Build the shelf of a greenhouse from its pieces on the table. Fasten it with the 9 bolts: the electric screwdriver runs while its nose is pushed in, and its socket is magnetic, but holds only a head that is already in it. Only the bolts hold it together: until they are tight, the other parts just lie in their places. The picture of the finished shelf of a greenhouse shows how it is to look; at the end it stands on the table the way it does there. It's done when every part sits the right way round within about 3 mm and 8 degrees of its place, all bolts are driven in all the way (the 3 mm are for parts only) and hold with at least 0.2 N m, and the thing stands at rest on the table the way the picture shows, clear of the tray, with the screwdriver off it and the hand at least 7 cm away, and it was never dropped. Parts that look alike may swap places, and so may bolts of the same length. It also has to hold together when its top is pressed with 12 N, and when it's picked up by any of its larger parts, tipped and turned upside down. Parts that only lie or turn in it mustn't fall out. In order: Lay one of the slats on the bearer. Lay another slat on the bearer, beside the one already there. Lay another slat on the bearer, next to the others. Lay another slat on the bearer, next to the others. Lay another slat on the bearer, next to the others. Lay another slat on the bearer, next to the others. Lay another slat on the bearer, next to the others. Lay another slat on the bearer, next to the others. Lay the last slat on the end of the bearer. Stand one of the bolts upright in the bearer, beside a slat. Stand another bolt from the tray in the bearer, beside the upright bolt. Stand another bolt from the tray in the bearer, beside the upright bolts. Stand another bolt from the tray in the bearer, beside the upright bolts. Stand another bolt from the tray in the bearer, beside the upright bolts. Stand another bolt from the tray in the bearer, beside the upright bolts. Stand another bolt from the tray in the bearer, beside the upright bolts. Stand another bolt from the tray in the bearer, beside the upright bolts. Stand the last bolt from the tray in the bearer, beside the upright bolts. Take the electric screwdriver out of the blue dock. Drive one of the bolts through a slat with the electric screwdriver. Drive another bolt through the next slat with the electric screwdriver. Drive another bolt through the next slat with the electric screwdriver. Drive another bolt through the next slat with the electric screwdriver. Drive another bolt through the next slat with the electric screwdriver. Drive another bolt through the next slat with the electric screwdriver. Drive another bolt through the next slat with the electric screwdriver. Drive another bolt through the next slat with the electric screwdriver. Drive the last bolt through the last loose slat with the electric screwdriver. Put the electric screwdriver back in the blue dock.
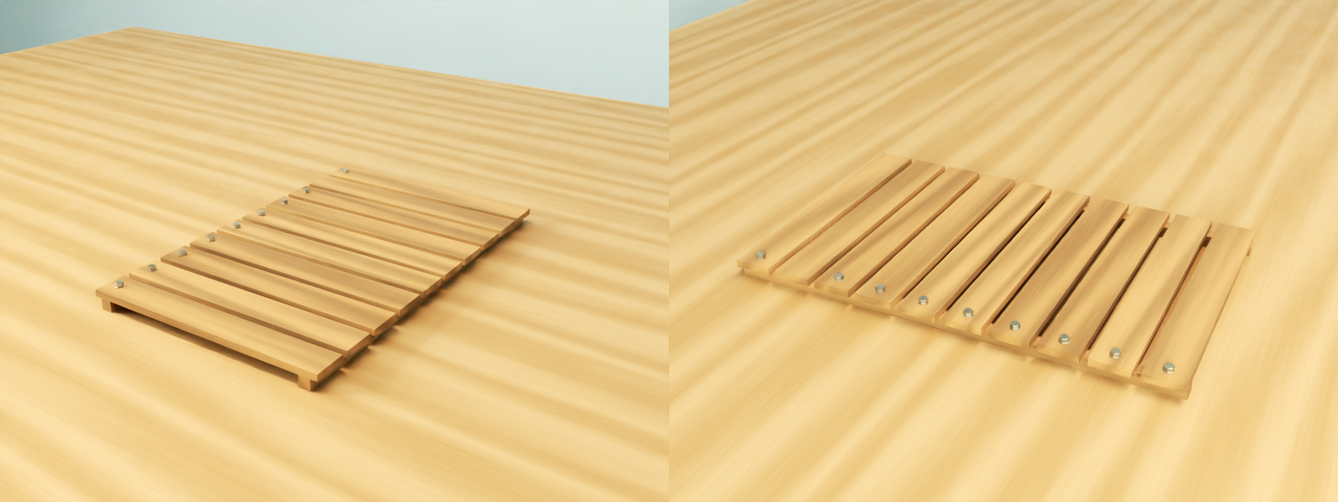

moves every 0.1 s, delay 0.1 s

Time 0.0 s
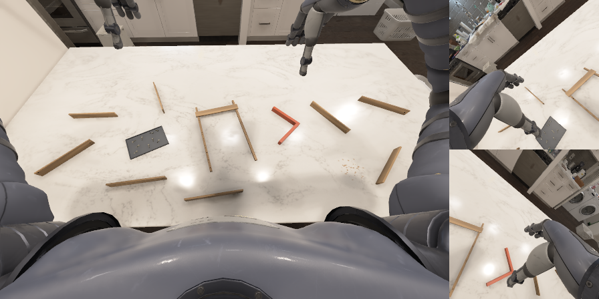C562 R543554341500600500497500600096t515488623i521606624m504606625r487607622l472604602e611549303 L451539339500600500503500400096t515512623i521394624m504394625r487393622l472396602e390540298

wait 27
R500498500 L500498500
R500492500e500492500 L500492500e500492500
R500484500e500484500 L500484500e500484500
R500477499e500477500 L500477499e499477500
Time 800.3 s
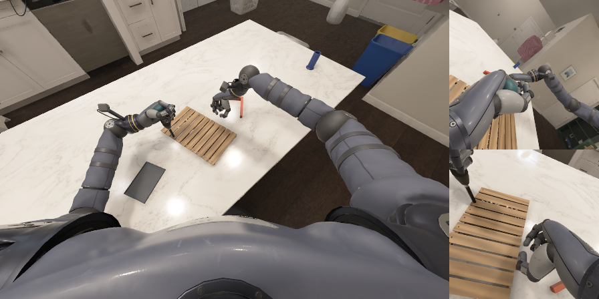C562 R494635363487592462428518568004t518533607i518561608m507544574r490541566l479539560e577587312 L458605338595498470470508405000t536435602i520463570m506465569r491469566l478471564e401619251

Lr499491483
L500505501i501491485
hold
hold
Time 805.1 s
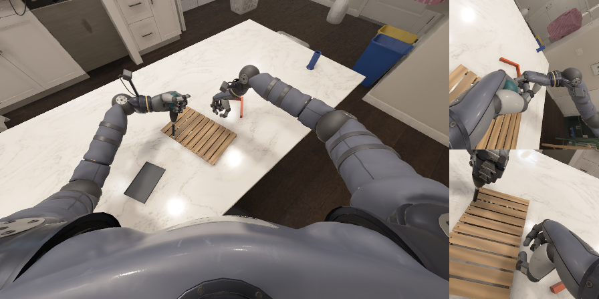C562 R494635362487592462428518568004t518533607i518561608m507544574r490541566l479539560e578587312 L467608354595508468472467410000t536435602i520463570m505465569r491469566l478471564e399611269

L500489519507499490500t498495497
L500487526510499487500
L500487529511499485500i502491485
L500489529511498485500
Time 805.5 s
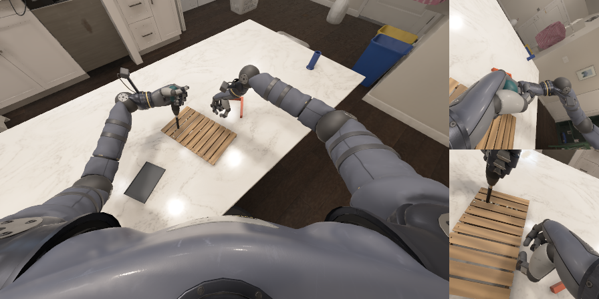C562 R494635362487592462428518568004t518533607i518561608m506544574r490541566l479539560e578587312 L467602363595495470469484406000t536435602i520463570m505465569r491469566l478471564e410613277

L500491524509498487500
L499493519507499489500
L499497512505499493500
L501500506i501491485
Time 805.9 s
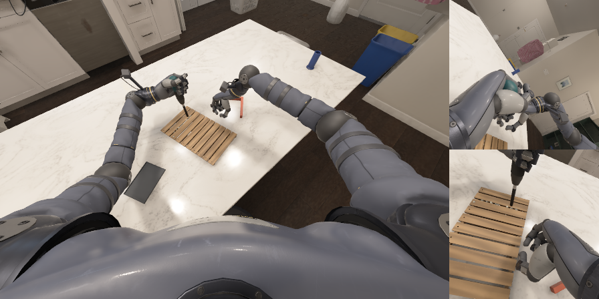C562 R494635362487592462428518568004t518533607i518561608m507544574r490541566l479539560e577587312 L466598372594482470469500405000t536435602i520463570m506465569r491469566l479471564e417612284

L501501501
hold
L500500499500500500500
hold
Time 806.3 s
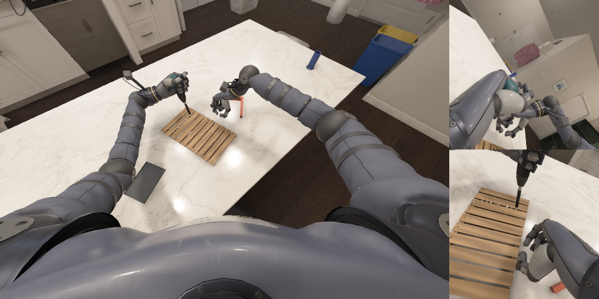C562 R494635362487592462428518568004t518533607i518561608m506544574r490541566l479539560e577587312 L466599373593480470470503405000t536435602i520463570m506465569r491469566l479471564e419612285

L500500500
hold
hold
Lt497494497
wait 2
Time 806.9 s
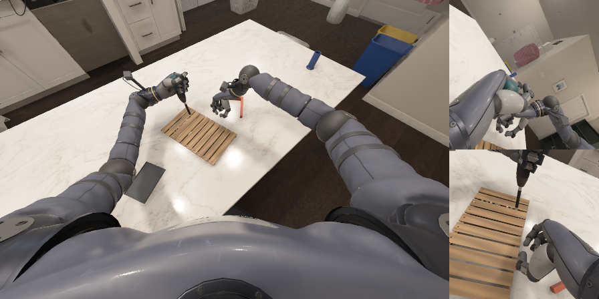C562 R494635362487592462428518568004t518533607i518561608m507544574r490541566l479539560e577587312 L466599374593479470470503405000t536435602i520463570m505465569r491469566l479471564e420612285

hold
hold
hold
hold
hold
Li501491485
Lt498494496
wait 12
Lm499490487
hold
hold
hold
hold
hold
hold
Lm500490488l500488482
hold
hold
hold
hold
hold
hold
hold
L500501499
L501503499
L501504499l499489482
hold
Lt499495497
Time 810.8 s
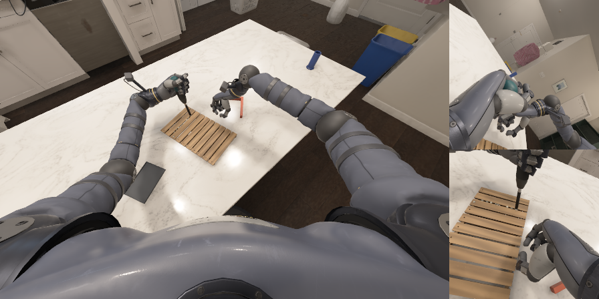C562 R494635362487592462428518568004t518533607i518561608m507544574r490541566l479539560e577587312 L466600373593479470470503405000t536435602i520463570m505465569r491469566l479471564e420612285

hold
hold
L501499499
L502499499
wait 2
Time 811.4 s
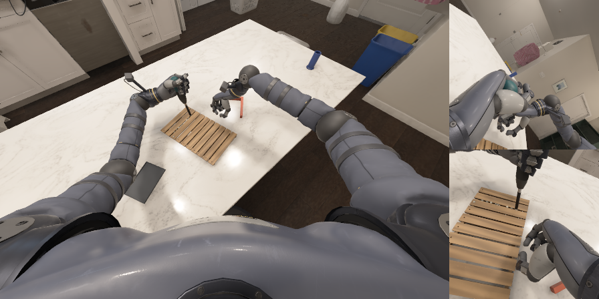C562 R494635362487592462428518568004t518533607i518561608m506544574r490541566l479539560e577587312 L467600373593479470470503405000t536435602i520463570m505465569r491469566l478471564e420612285

Lt498495497
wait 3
L501500500
L501501500
L501502499
L502503499
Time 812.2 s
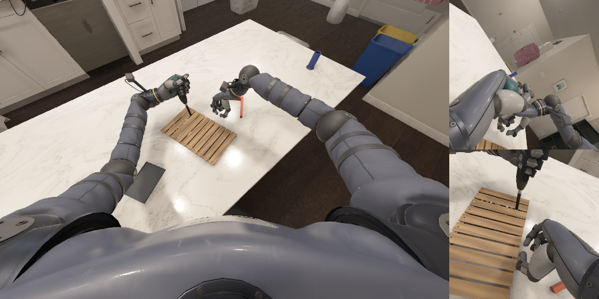C562 R494635362487592462428518568004t518533607i518561608m506544574r490541566l479539560e577587312 L467601373593479470470503405000t536435602i520463570m505465569r491469566l478471564e420612285

L503504499
L503506499t497495497
L503507499
L502508499
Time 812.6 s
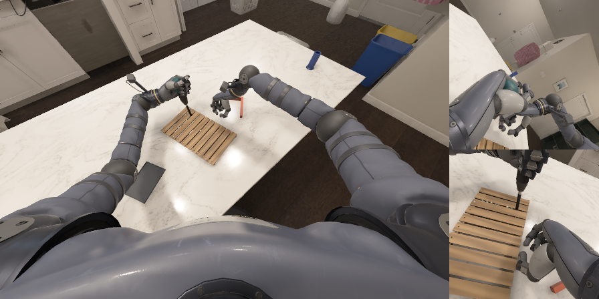C562 R494635363487592462428518568004t518533607i518561608m506544574r490541566l479539560e577587312 L468602373593480470470503405000t536435602i520463570m506465569r491469566l478471564e421612286

L501508500499500498500
L499506501498500496500
L499504501498500497500
L503504498500500500500
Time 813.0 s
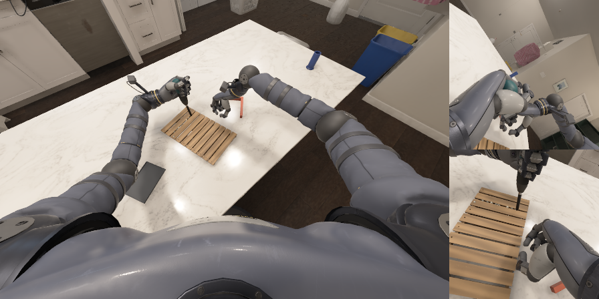C562 R494635363487592462428518568004t518533607i518561608m506544574r490541566l479539560e577587312 L467603374593480470470503405000t536435602i520463570m506465569r491469566l478471564e421612286

L509504494502500504500
R500500500 L512504492504500507500
L513502491505500507500l500488482
L511501492505500507500
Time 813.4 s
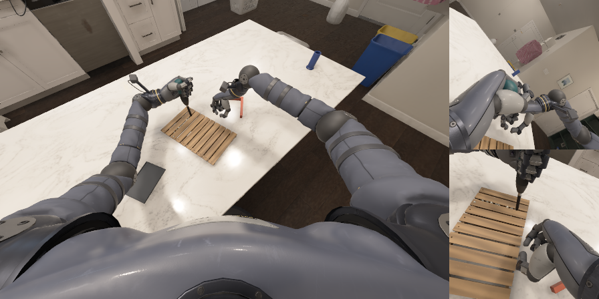C562 R494635362487592462428518568004t518533607i518561608m507544574r490541566l479539560e577587312 L471603371595489470470506405000t536435602i520463570m506465569r491469566l478471564e420613284

L508498494504500505500
L503492498t498495496
L500489499e495496501
L500491500
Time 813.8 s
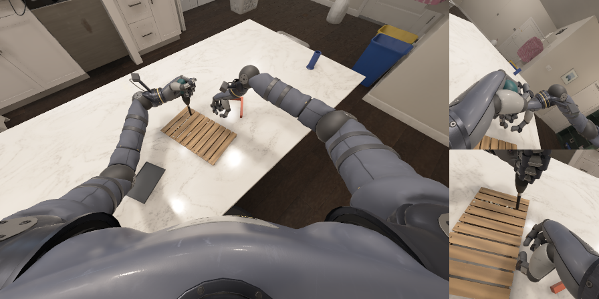C562 R494635362487592462428518568004t518533607i518561608m507544574r490541566l479539560e577587311 L474601369595496469470508405000t535434601i520463570m506465569r491469566l479471564e418614282

L499493497
L498493492
L496493484t499496498
L494494474l499489482
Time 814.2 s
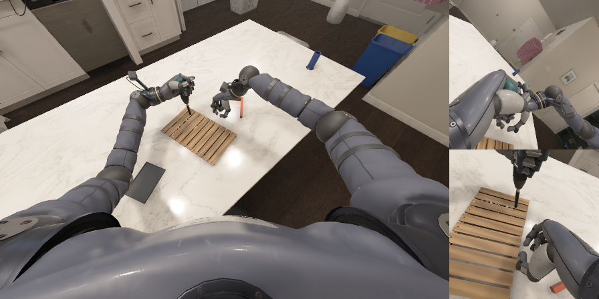C562 R494636362487592462428518568004t518533607i518561608m507544574r490541566l479539560e577587311 L473599366595496469470508405000t536434601i520463570m506465569r491469566l479471564e416615279

L491495465
L488496459
L487497456500501501500
L487498458
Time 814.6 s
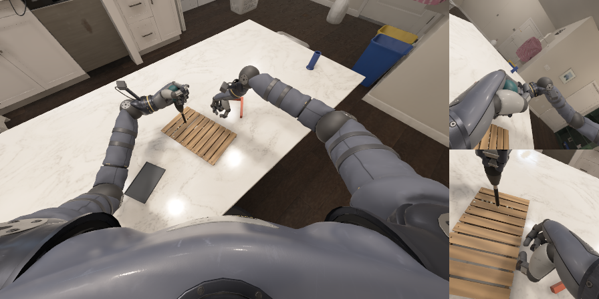C562 R494636362487592462428518568004t518533607i518561608m507544574r490541566l479539560e577587311 L469598352595496470470508405000t536435601i520463570m506465569r491469566l478471564e411619268

L488499462
L490501467m499490489
L493502475
L495503485
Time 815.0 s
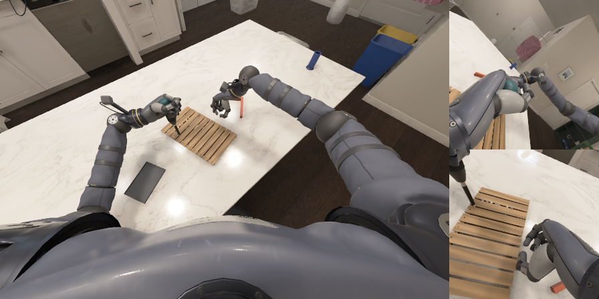C562 R494636362487592462428518568004t518533607i518561608m506544574r490541566l479539560e577587312 L464598336595496469470508405000t536435601i520463570m505465569r491469566l478471564e405621250

L498503492
L499502497
Lt498495498
hold
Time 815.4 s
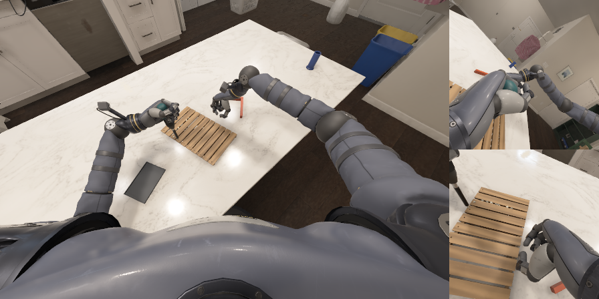C562 R494636362487592462428518568004t518533607i518561608m506544574r490541566l479539560e577587311 L464599333595496469469508405000t536435601i520463570m505465569r491469566l478471564e404621248

Lm500490488
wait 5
Lr499491484
hold
Ll500488482
hold
hold
hold
Lt498494496
hold
hold
hold
L500501500
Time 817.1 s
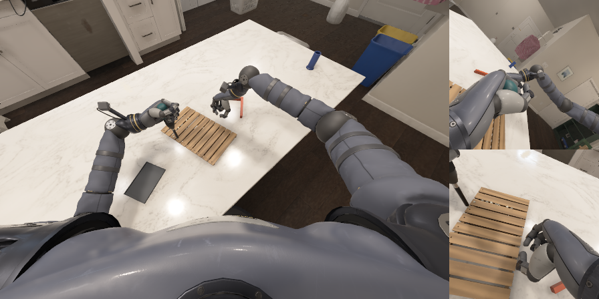C562 R494636362487592462428518568004t518533607i518561608m507544574r490541566l479539560e577587312 L464599334595496469469508405000t536435602i520463570m505465569r491469566l479471564e404621248

L500503500
L500503500l499489482
L500503499
L500502499
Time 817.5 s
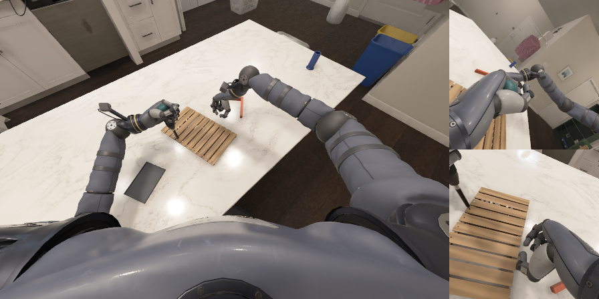C562 R494636362487592462428518568004t518533607i518561608m507544574r490541566l479539560e577587311 L463600334595496469469508405000t536435602i520463570m505465569r491469566l479471564e405621248

L500502500
L501502500
L501502499
L501503499t497495497
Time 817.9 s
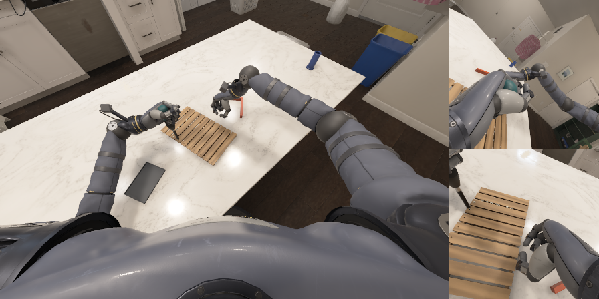C562 R494636362487592462428518568004t518533607i518561608m506544574r490541566l479539560e577587312 L464602334595496469469508405000t536435602i520463570m505465569r491469566l478471564e405622248

L501502499m500490488
L502502499
L502502499r500491484
L502503499
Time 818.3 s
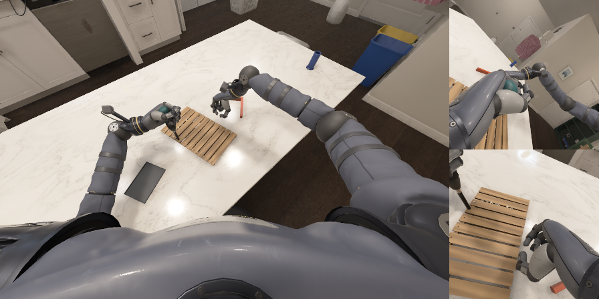C562 R494636362487592462428518568004t518533607i518561608m507544574r490541566l479539560e578587312 L464603333595496469469508405000t535435602i520463570m506465569r491469566l478471564e406622247

L502503499
L501503500
L501504500
hold
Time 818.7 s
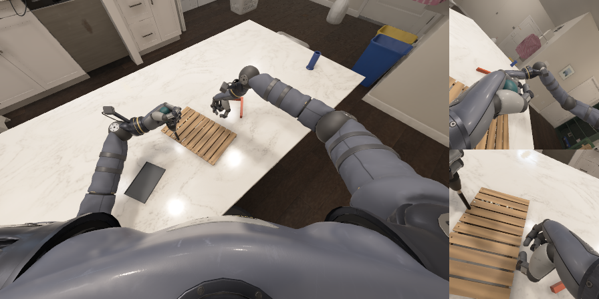C562 R494636362487592462428518568004t518533607i518561608m506544574r490541566l479539560e577587312 L464603334595498469469508405000t535435602i520463570m506465569r491469566l478471564e405622247

L501503500r499491484
L500504500t498494496
hold
hold
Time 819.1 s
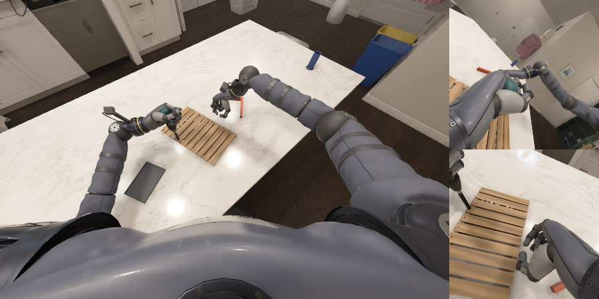C562 R494636362487592462428518568004t518533607i518561608m507544574r490541566l479539560e577587312 L464604333595498469469508405000t535435602i520463570m506465569r491469566l478471564e405622247

L500504501
hold
L500504500
L500504500t499495497
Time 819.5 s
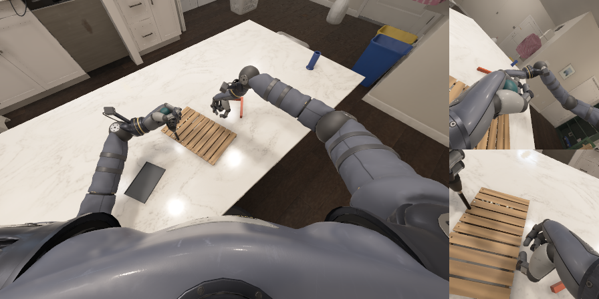C562 R494635362487592462428518568004t518533607i518561608m506544574r490541566l479539560e577587312 L464604334595498469469508405000t535435602i520463570m506465569r491469566l478471564e406622248

hold
L500505501
hold
hold
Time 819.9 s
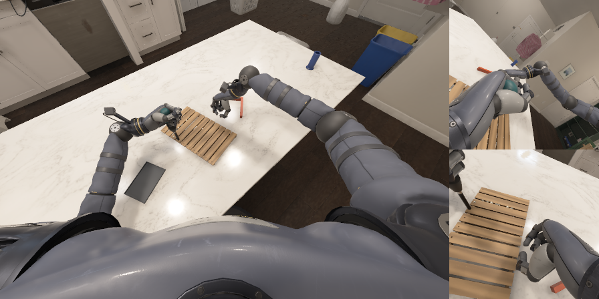C562 R494635362487592462428518568004t518533607i518561608m507544574r490541566l479539560e577587312 L464605334595498469469508405000t536435602i520463570m506465569r491469566l478471564e406622248

hold
L500504500t498495497
Ll500488482
L500505500
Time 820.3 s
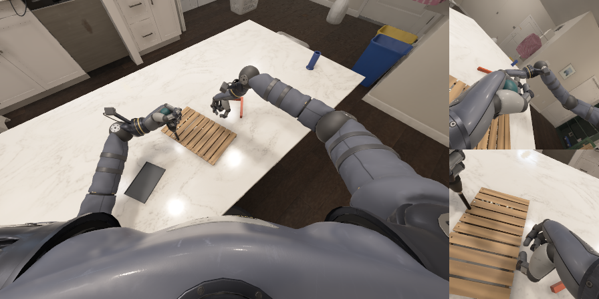C562 R494635362487592462428518568004t518533607i518561608m506544574r490541566l479539560e577587312 L464605333595498469469508405000t536435602i520463570m506465569r491469566l479471564e406622247

Li502492485
hold
Lr498491484
hold
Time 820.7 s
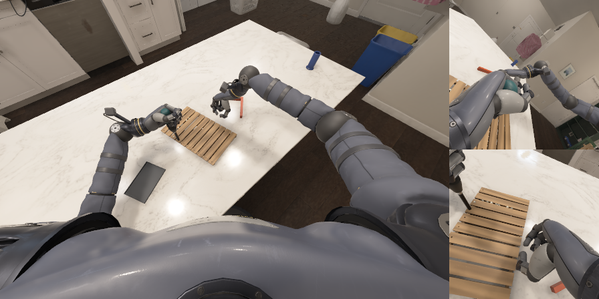C562 R494635362487592462428518568004t518533607i518561608m506544574r490541566l479539560e577587312 L464605333595499469469508405000t536435602i520463570m506465569r491469566l479471564e406622247

Lm499490487
L500505501
Ll499489483
Lr499491484
